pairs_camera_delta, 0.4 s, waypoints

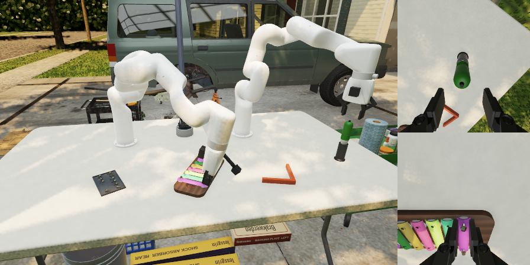R 36 173 940, -19 86 47, -37 38 -85, 17. L 674 -88 1073, 0 91 41, 64 31 -70, 60. Camera 1360, 0 -91 -41

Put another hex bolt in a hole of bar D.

R: position x=-109 y=-53 z=-30 rotation rx=+7.1 ry=-4.0 rz=-23.9 | L: position x=+0 y=+0 z=+0
